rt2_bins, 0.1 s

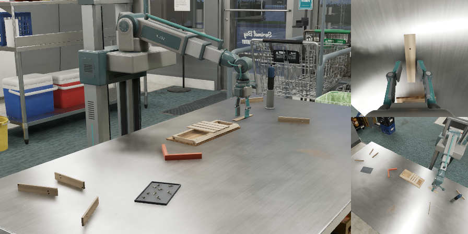R 615 97 22, 0 0 -100, 100 -9 0, 38. Base. Camera 1688 -1865 578, -58 78 -25, 80 59 -1

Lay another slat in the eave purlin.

0 128 128 127 128 128 128 154 128 128 128
